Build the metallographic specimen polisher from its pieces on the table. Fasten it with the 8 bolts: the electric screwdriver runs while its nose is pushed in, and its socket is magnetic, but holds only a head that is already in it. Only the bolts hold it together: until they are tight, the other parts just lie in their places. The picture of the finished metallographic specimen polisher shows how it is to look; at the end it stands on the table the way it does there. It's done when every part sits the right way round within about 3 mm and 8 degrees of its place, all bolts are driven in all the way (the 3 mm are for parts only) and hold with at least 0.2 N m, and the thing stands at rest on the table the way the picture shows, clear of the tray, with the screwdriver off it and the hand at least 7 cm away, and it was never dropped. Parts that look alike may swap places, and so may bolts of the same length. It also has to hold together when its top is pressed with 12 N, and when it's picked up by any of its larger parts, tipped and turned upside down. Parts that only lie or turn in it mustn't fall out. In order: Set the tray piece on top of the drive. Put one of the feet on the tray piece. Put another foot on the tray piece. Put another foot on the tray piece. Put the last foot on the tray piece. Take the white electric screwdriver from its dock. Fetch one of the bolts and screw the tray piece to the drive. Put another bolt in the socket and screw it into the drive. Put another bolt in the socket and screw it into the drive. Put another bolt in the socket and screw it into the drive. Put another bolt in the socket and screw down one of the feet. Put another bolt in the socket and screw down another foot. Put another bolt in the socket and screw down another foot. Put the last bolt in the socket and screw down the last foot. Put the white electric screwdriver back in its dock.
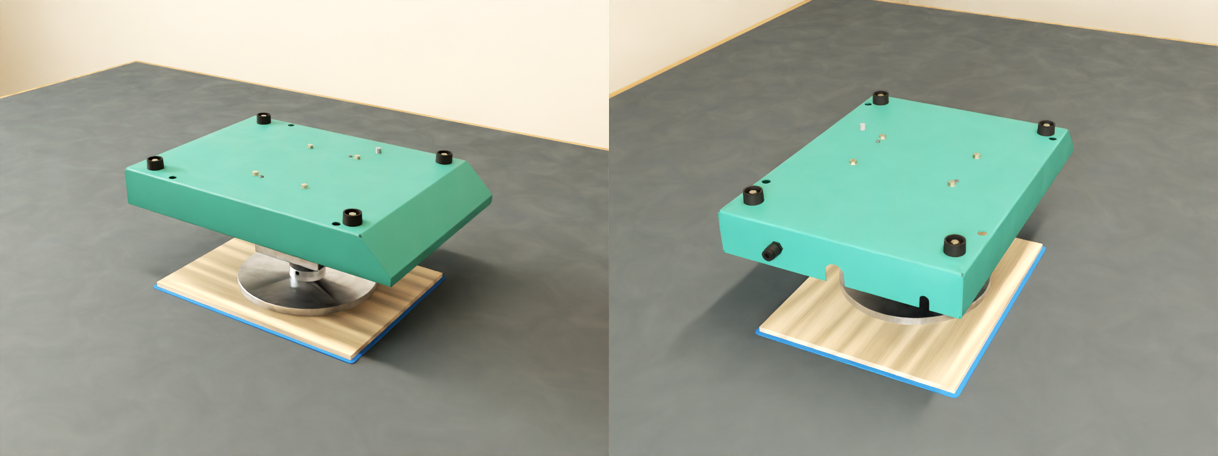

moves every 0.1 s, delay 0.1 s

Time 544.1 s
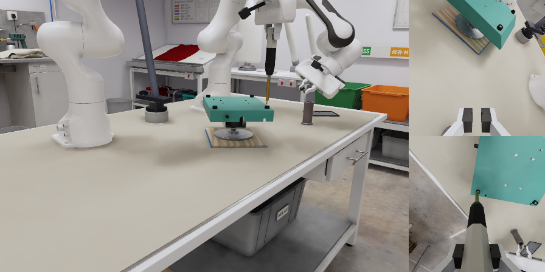C516 R552500521505600501472501596028e432428511 L600550594424562478443454568010e557438636

R500500500 L519507531514492491500
L520507533513491491503
L519508533513491491503
L519508532513490490503
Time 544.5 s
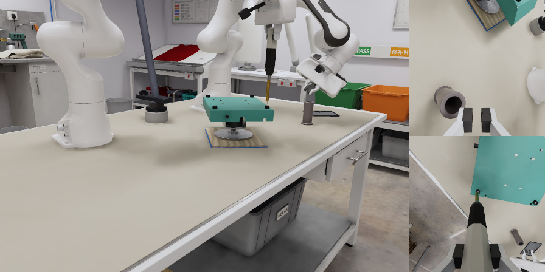C516 R552500521505600501472501596028e432428510 L607552605434573482431450553010e555435639

L519509531512490490497
L519509531511490490500
L520510530511489490500
L520510530511489489500e498499500
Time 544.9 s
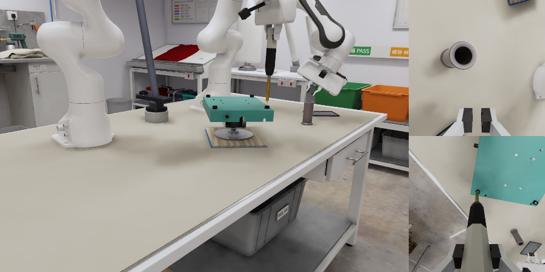C516 R552500521505600501472501596028e432428510 L616556621449585487416454530010e554433642

L519511531511489489500
L518511531510488489500
L519512531509487489500
L518513531508488489503
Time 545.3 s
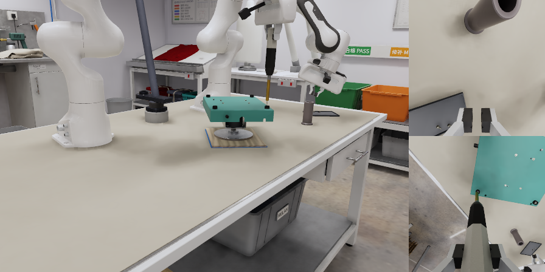C516 R553500521505600501472501596028e432428510 L624561634464593492407465507010e554433643

L518513531508488489503
L518514531508487489503
L519515531507487488497
L520516531506487488500
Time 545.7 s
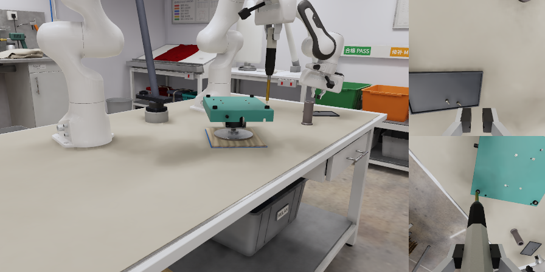C516 R552500521505600501472501596028e432428510 L632566647480598498403480486010e556435642

L519516532506487488500
L516517528505489490500
L513518522504491492500
L508518513503495495500
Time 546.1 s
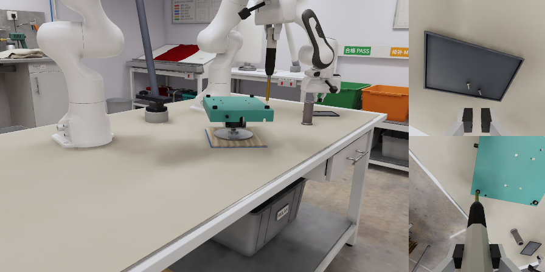C516 R552500521505600501472501596028e432428511 L639573659495600503405496468010e562439639

L503516505501498498500
L501512500
L501508499
L501504500500500499500
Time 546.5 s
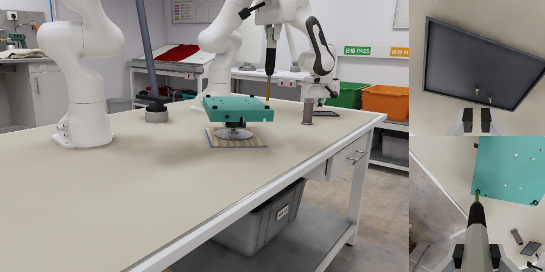C516 R553500521505600501472501596028e432428511 L641579661497600505406499465010e567444637

L500502500
hold
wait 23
L500500500500500500505
R501502501 L502503495500501500500
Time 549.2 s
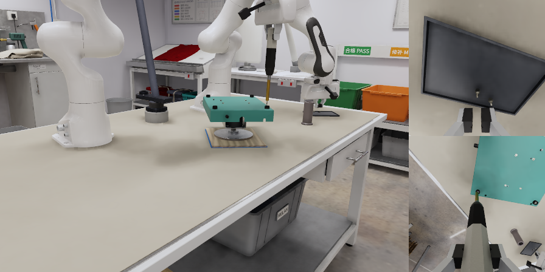C516 R552500521505600501472501596028e432428510 L641580661498600505406500465010e567444637

R502505503 L504508490500502500500
R501505503 L503511489500502500497
L502511493
L501508497
